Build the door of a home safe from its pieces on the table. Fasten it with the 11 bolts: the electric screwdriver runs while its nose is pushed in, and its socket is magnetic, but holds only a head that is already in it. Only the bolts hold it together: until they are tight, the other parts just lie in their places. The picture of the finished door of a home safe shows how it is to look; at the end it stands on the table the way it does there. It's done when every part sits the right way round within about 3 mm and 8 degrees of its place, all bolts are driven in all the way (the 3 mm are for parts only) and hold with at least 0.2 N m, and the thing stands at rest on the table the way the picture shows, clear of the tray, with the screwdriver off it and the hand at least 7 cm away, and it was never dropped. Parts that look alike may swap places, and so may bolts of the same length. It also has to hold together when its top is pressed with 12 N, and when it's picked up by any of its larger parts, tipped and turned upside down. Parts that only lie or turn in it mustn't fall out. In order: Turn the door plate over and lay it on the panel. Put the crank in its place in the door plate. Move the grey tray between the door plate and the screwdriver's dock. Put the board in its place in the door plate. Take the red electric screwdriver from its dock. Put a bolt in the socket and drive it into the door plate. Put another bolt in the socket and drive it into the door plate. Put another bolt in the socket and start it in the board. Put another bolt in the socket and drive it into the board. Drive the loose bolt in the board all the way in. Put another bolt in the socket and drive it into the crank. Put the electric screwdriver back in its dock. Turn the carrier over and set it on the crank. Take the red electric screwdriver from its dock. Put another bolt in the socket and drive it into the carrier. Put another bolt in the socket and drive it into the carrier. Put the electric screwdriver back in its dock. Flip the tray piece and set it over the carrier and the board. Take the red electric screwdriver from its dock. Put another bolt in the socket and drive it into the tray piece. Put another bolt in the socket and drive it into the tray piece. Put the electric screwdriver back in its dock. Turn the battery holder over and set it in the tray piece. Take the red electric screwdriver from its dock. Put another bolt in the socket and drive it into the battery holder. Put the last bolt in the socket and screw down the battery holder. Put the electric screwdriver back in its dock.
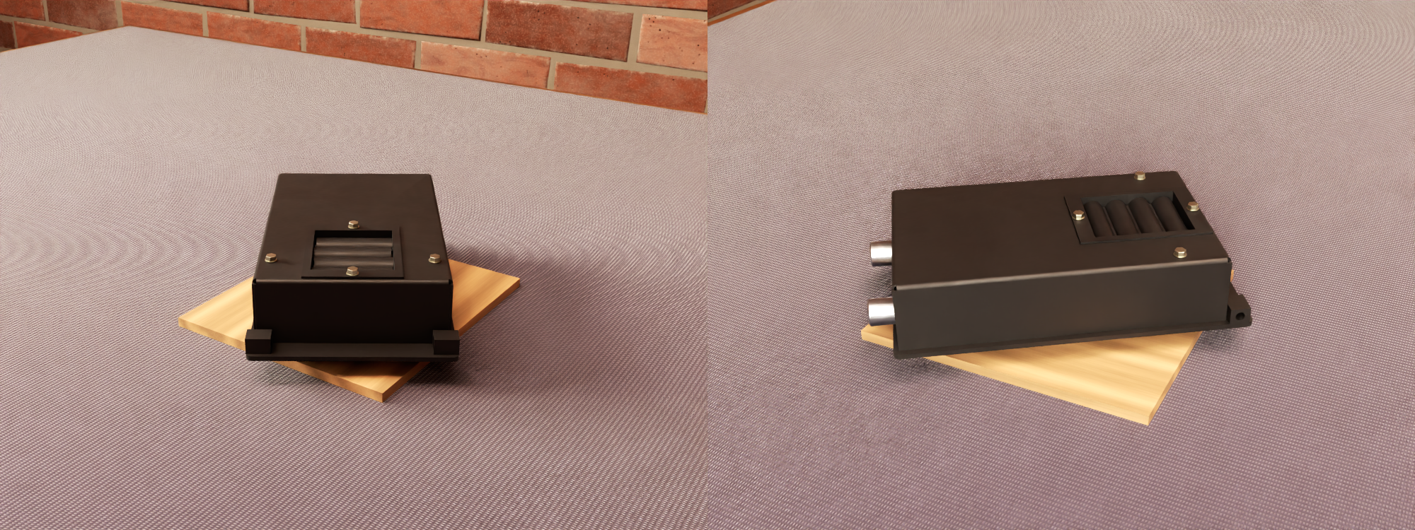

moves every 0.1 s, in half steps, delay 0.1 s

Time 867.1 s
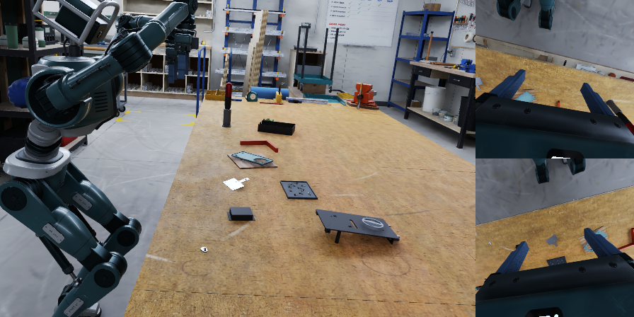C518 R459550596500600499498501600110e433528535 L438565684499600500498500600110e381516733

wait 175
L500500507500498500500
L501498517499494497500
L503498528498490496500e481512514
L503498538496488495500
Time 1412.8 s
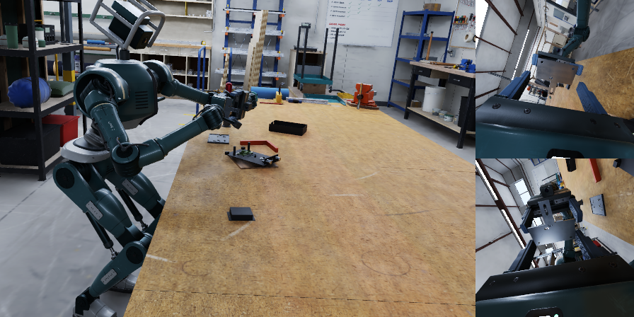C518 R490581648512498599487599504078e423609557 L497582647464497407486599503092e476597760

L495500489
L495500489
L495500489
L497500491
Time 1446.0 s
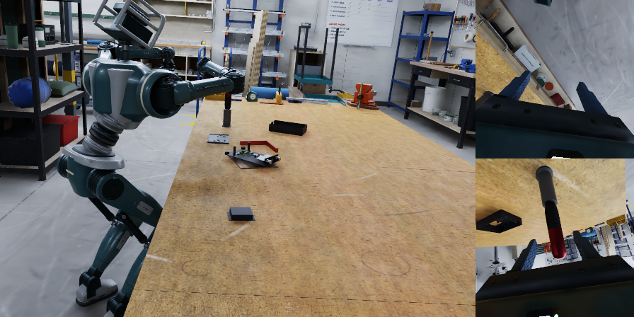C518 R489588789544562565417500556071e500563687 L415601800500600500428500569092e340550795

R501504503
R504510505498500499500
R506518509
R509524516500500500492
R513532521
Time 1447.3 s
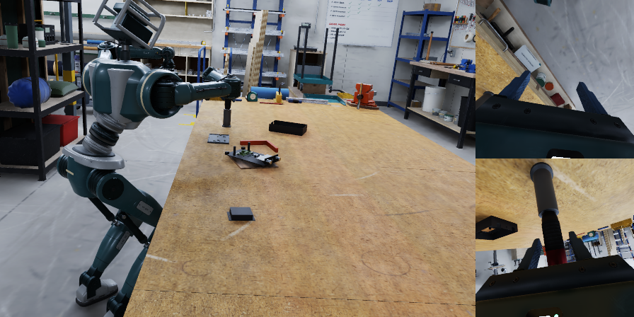C518 R495600799545562564418501557054e496569692 L415601800500600500428500569092e340550795

hold
R500500500500500500495
hold
hold
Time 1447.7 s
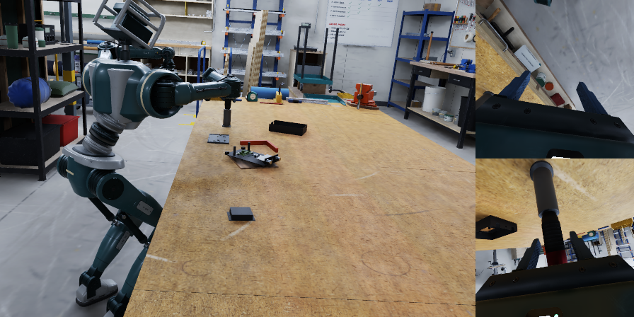C518 R495601799545562565418501557053e496569693 L415601800500600500428500569092e340550795

hold
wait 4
R500500500500500500460
R500500500500500500460
R500500500500500500460
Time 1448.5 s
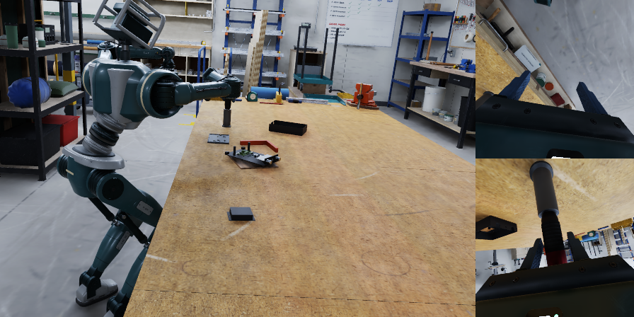C518 R495601799545562565418501557039e496569693 L415601800500600500428500569092e340550795

R500500500500500500461
hold
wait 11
R500498500 L501502498
R500492500 L507510490
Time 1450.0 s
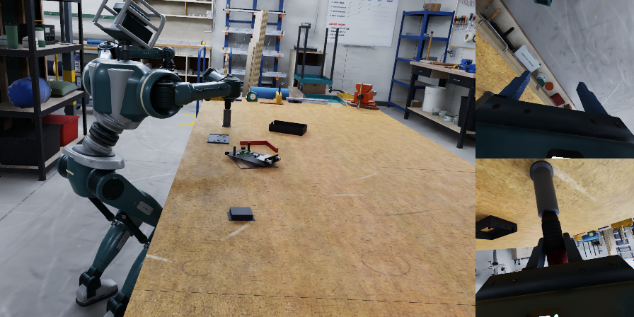C518 R495601799545562564418501557034e496569693 L415601800500600500428500569092e340550795

R500480500 L513520480
R500458500 L520530466
R500442500 L526538457
R500432500 L528544454
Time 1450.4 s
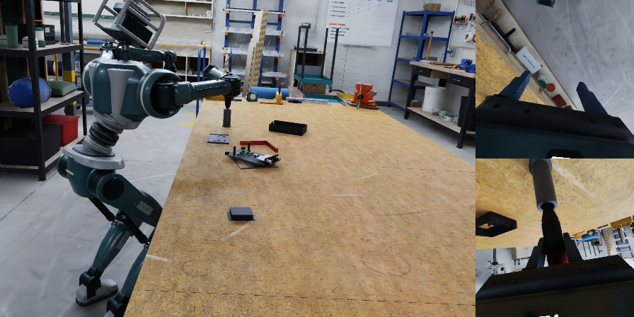C518 R495595799545562564418501557034e496567693 L418607794500600500428500569092e343550796

R500426500 L528542458
R500424500 L522532467
R499424494 L514520478
R495430482 L507508490
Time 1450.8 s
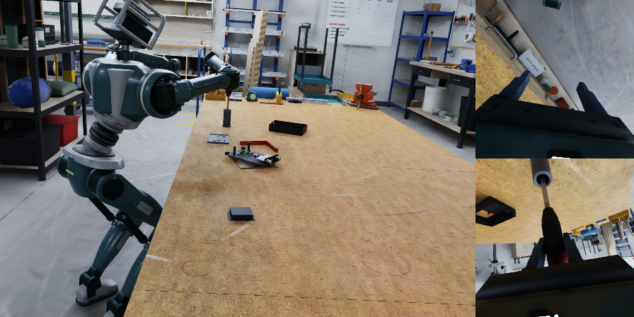C518 R495578799545562564418501557034e494558693 L424615786500600500428500569092e351552797

R487442465
R476460446e519484472
R466474432
R461484421
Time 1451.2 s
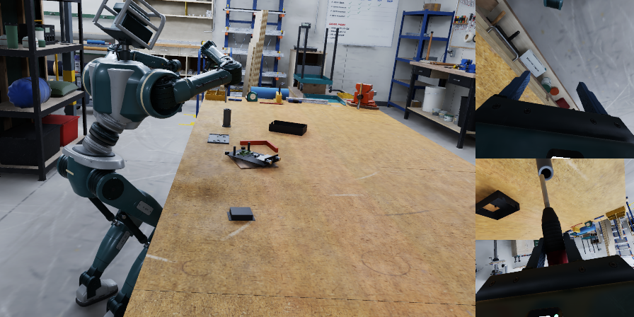C518 R491569790545562565417501556034e496554689 L424615786500600500428500569092e351552797

R457488414
R458492412
R460492416
R464492428
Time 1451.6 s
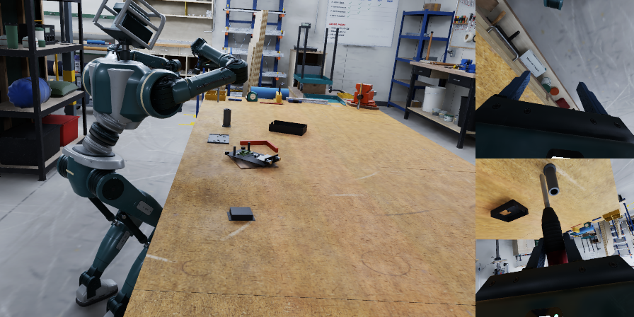C518 R481566769545561565417501556034e503551677 L424615786500600500428500569092e351552797

R472494441
R482496459
R489498473
hold
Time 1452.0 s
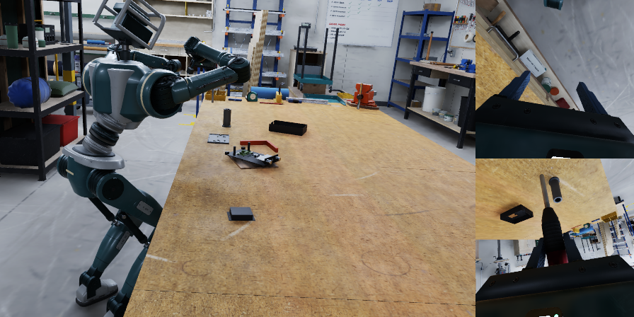C518 R477565760545562565417501556034e504549673 L424615786500600500428500569092e351552797

hold
hold
hold
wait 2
R498498499 B500500491
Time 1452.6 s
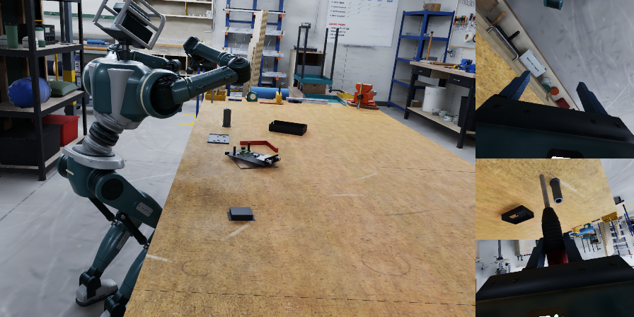C518 R477565760545562564418501557034e504549673 L424615786500600500428500569092e351552797

B500500475
B500500459
B501501452
B501501457
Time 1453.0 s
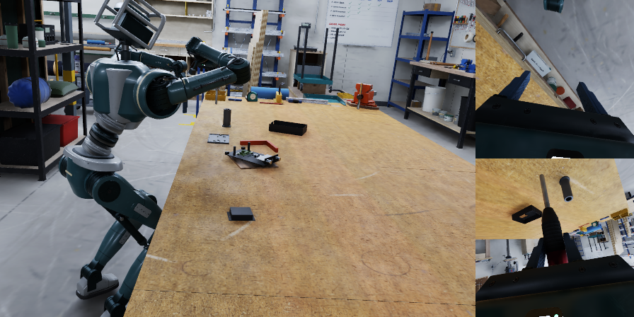C518 R485565749552562559424501565034e504549660 L436615781500600500436500577092e364552801

B500500472
B500500487
B500500484
B500501469
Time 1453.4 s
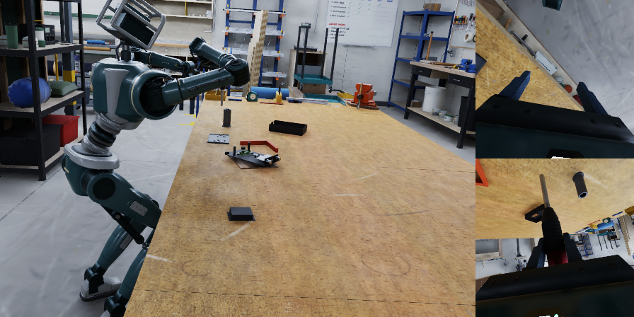C518 R490565744555562556428501569034e503549654 L442615778500600500440500580092e371552802

B500501455
B500500453
B500500464
B500500482
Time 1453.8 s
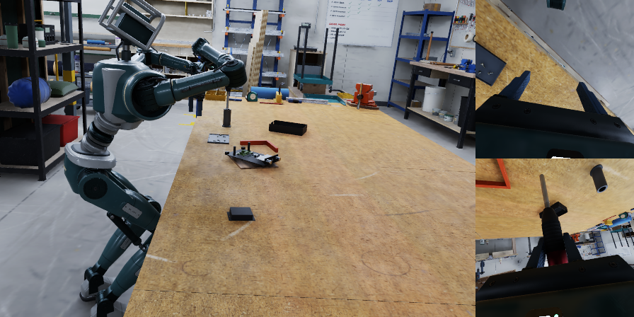C518 R498565729562562548438501579034e499549638 L456615770500600500452500588092e389552803

B500500487
B501501475
B501501459
B500501452
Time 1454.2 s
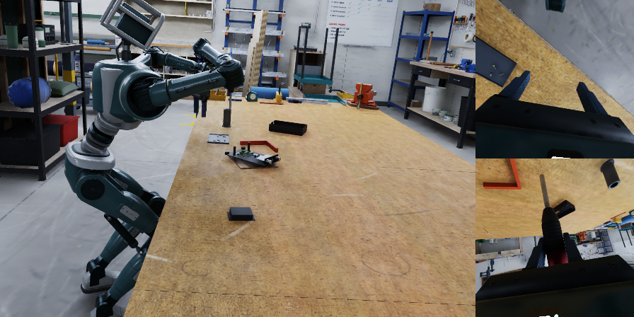C518 R501565723565562544443501582034e497549634 L461615766500600500457500590092e394552803

B500500458
B500500474
B500500487
B500500482
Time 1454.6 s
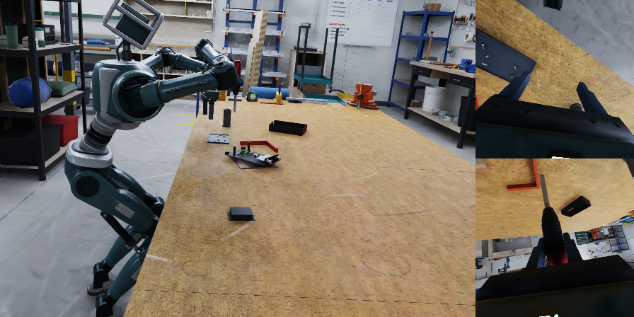C518 R506565710569562537452501588034e491549620 L471615757500600500467500594092e410552801

B500501466
B500501454
B500501454
B500500464
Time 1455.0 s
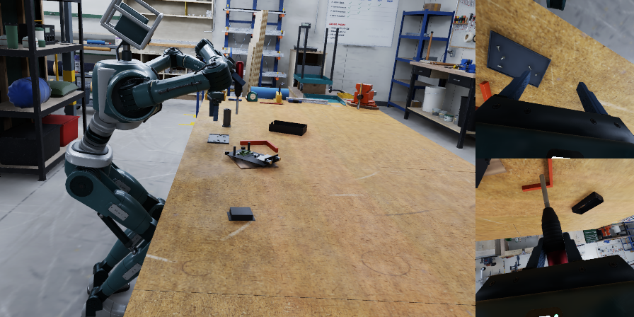C518 R509565696573562529463501593034e484549609 L480615747500600500479500598092e425552798

B500500481
B500500486
B500500475
B500501460
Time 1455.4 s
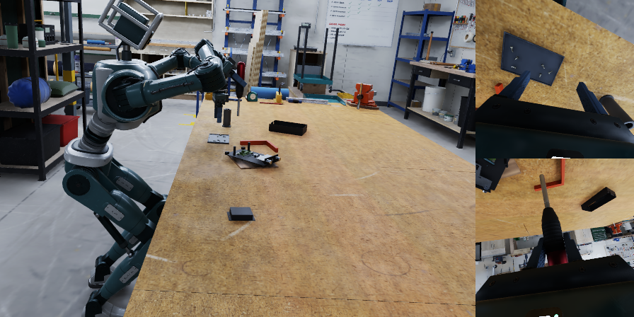C518 R510565690575562525468501595034e481549604 L484615742500600500484500599092e431552796

B500501452
B500501458
B500500473
hold
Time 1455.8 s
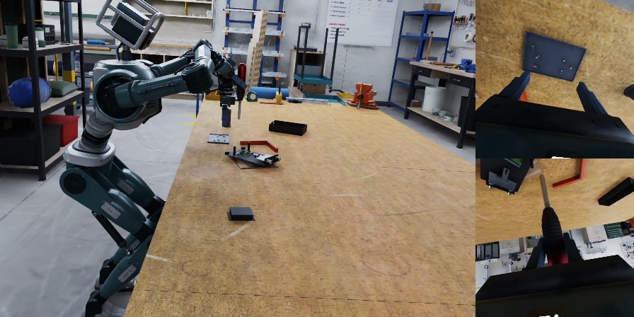C518 R511565674577562515480501598034e471549593 L491615729500600500496500600092e445552790

hold
hold
hold
hold
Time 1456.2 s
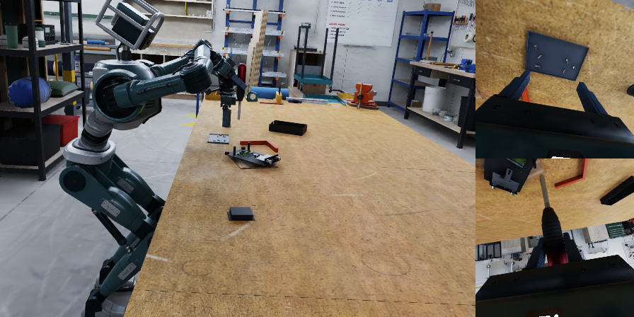C518 R511565674577562515481501598034e470549592 L492615729500600500497500600092e447552789

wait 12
L500500500501500498500
L502506504501500491500
L505512511501498481493
L509522518501496467500
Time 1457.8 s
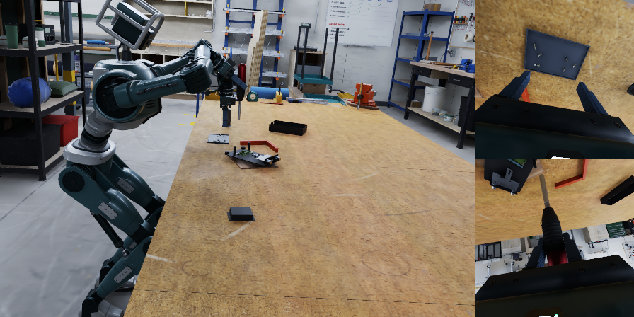C518 R511565674577562515481501598034e470549592 L492617730507600501496500600090e445552790

L512530522502496458500
L509536523503496456493
L508536520502496461500
L507534514500498471493
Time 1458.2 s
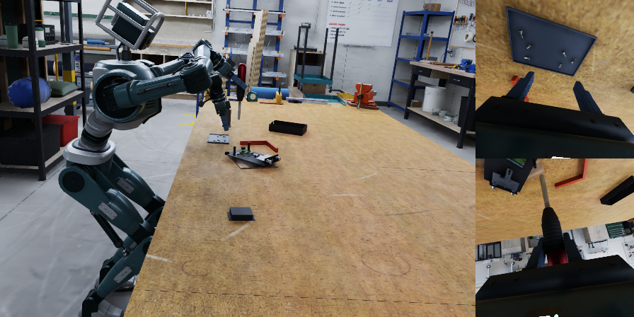C518 R511565674577562515481501598034e470549592 L494623734534594503493499600078e440556796

L503530509501500481500
L501522506501500491493
L499514502
L500504500500500500493
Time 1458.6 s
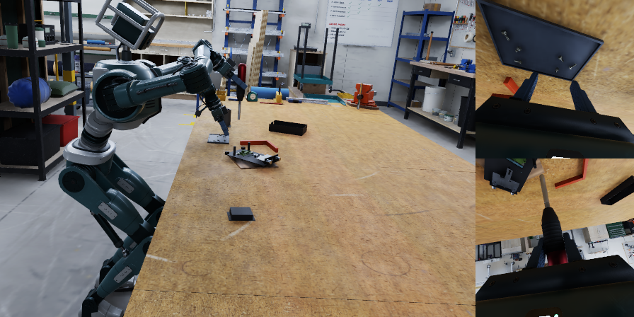C518 R511565674577562515481501598034e470549592 L495629736545589503493500600064e437561799

hold
L500500500500500500493
hold
L500500500500500500493
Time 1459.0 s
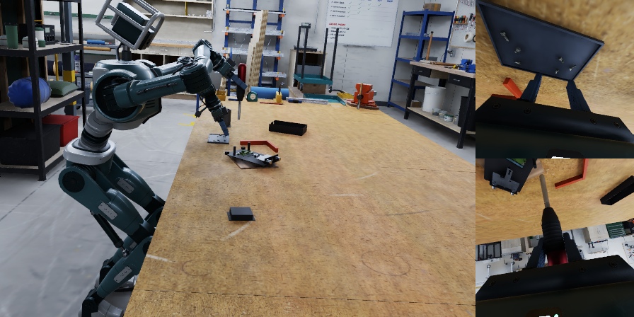C518 R511565674577562515481501598034e470549592 L495629736545589503493500600050e437561799

hold
L500500500500500500493
hold
L500500500500500500493
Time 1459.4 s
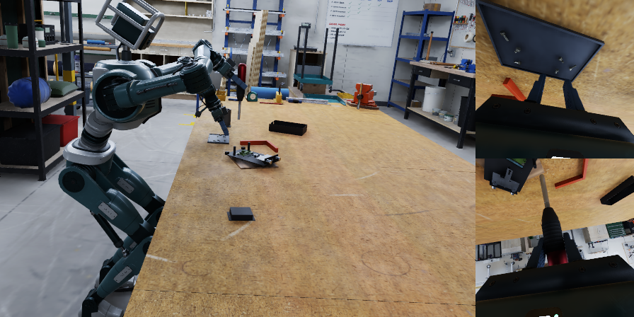C518 R511565674577562515481501598034e470549592 L495629736545589503493500600035e437561799

hold
L500500500500500500493
hold
L500500500500500500493
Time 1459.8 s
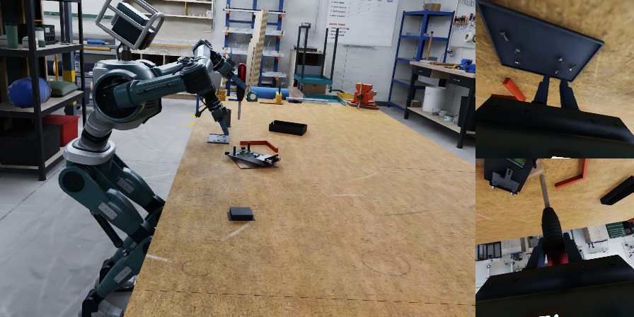C518 R511565674577562515481501598034e470549592 L495629736545589503493500600021e437561799

hold
L500500500500500500495
hold
hold
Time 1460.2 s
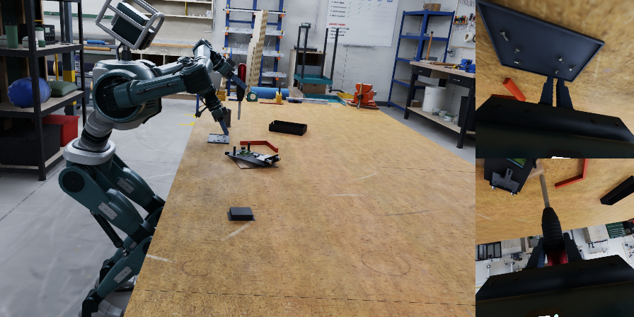C518 R511565674577562515481501598034e470549592 L495629736545589503493500600008e437561799

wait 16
L500502500
L500506500
L500508500
L500508500
L500508500
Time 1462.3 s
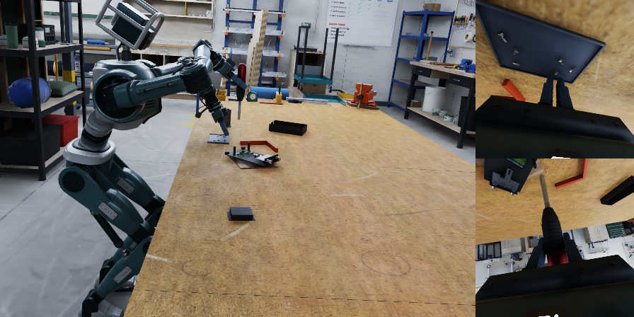C518 R511565674577562515481501598034e470549592 L495631736545589503493500600008e437562798

L500508500
L502508501
L500506500
L500506500
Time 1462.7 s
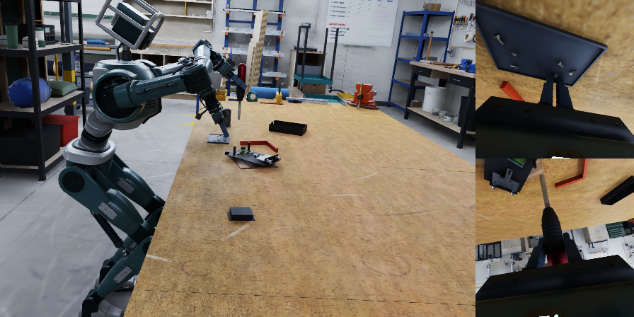C518 R511565674577562515481501598034e470549592 L495632736545589503493500600008e438562798

L500508500
L500500500
hold
hold
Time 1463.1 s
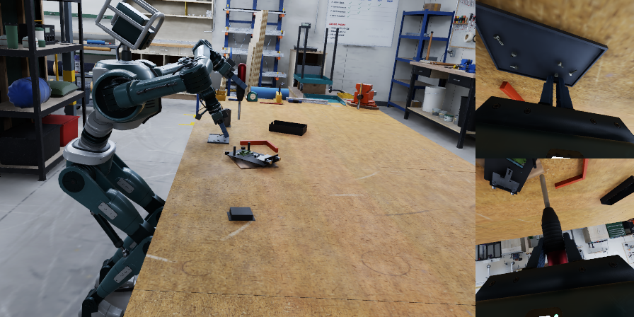C518 R511566674577562515481501598034e470549592 L495632736545589503493500600008e438563798

hold
hold
hold
L500500500500500500492
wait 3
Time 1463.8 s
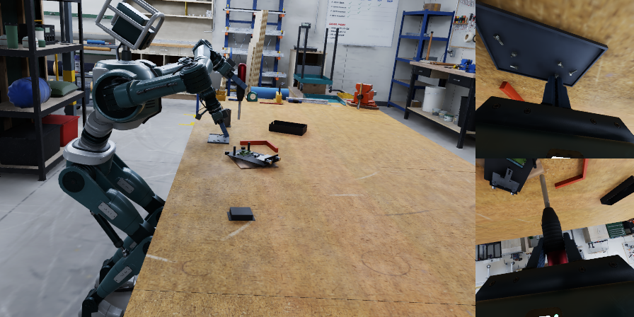C518 R511565674577562515481501598034e470549592 L495632736545589503493500600002e438563798

hold
hold
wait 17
L498492499498500499500
L499484497497498501500
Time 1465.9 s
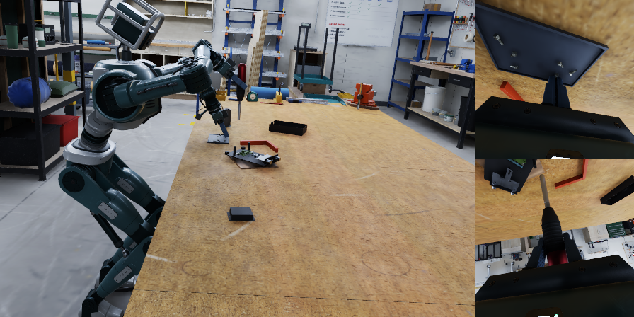C518 R511565674577562515481501598034e470549592 L495632736545589503493500600002e438563798

L501476491490492501500
L504470483482484502500
L506470470466472504500
L509472458451460508500
